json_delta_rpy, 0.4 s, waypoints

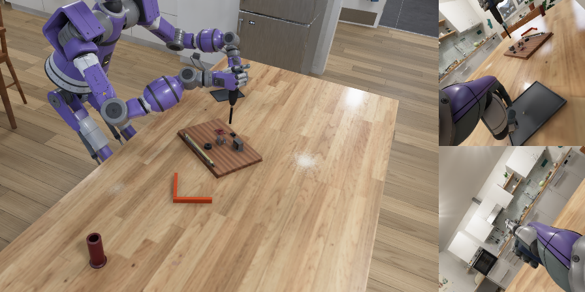R 670 23 1077, 53 85 8, 85 -53 5, 0, tips 66 95 80, 22 37 77, 5 35 75, -11 33 73. L 495 360 803, 5 -5 -100, -65 75 -7, 2, tips 17 -34 106, 18 -59 108, 7 -43 74, -10 -40 66. Base. Camera 1054 -1205 1717, -28 74 -62, 91 41 8

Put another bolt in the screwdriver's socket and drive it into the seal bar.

{"right": {"position": {"x": -0.3, "y": 0.0, "z": 0.7}, "rotation": {"roll": -0.3, "pitch": 0.2, "yaw": 0.0}, "thumb": {"thumb_x": -1.4, "thumb_y": 0.2, "thumb_z": 0.1}, "index": {"index_x": 0.6, "index_y": 1.8, "index_z": -7.2}, "middle": {"middle_x": 0.1, "middle_y": 2.8, "middle_z": -7.3}, "ring": {"ring_x": -0.2, "ring_y": 2.0, "ring_z": -4.5}}, "left": {"position": {"x": -0.7, "y": -0.5, "z": -1.2}, "rotation": {"roll": 0.0, "pitch": 0.1, "yaw": -2.3}, "thumb": {"thumb_x": 0.1, "thumb_y": -0.1, "thumb_z": 0.0}, "index": {"index_x": -0.1, "index_y": 0.9, "index_z": -0.1}, "middle": {"middle_x": 0.0, "middle_y": -0.1, "middle_z": -0.1}, "ring": {"ring_x": 0.0, "ring_y": 0.0, "ring_z": 0.1}}, "base": {"forward": -0.1, "left": -0.1, "turn_left": 0.0}}
